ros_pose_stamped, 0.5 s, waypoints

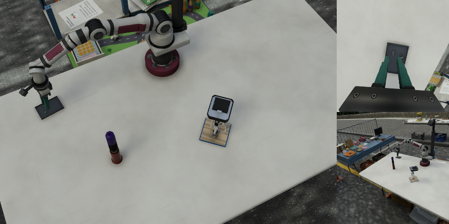R 11 -590 54, 3 -15 -99, -98 -20 0, 22. Camera 1059 -482 1519, -45 22 -87, 45 90 -1
pose: {position: {x: 0.0111, y: -0.5898, z: 0.0544}, orientation: {x: 0.774, y: -0.629, z: 0.061, w: 0.050}}
gripper: {position: 0.0223}

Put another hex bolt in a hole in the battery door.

pose: {position: {x: 0.0161, y: -0.6096, z: 0.0186}, orientation: {x: 0.786, y: -0.614, z: 0.062, w: 0.049}}
gripper: {position: 0.0133}
